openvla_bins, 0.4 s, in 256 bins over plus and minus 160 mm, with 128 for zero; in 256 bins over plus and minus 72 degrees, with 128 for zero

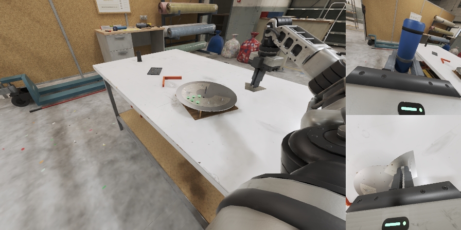R 360 -137 599, 0 79 61, 35 58 -74, 7. L -464 25 188, -34 -57 74, 94 -22 27, 34. Base. Head -40 38. Camera 403, 0 -79 -62

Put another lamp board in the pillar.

128 128 128 128 128 128 0 128 128 128 128 128 128 0 216 129 129 128 128
